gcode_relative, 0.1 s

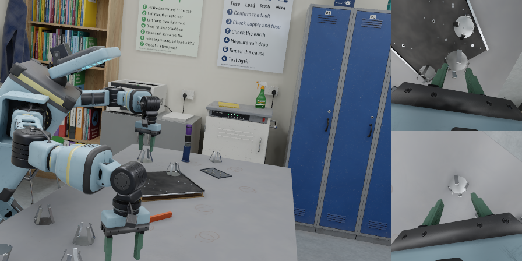R 396 -750 109, 0 0 -100, -94 -33 0, 65. L 510 164 159, -1 1 -100, -88 48 1, 43. Base. Camera 343 -1749 649, 20 96 -20, 98 -18 11

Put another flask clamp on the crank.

T2 G91 G1 X0.5 Y0.0 Z-1.5 A0.0 B0.0 C0.0 S32.9
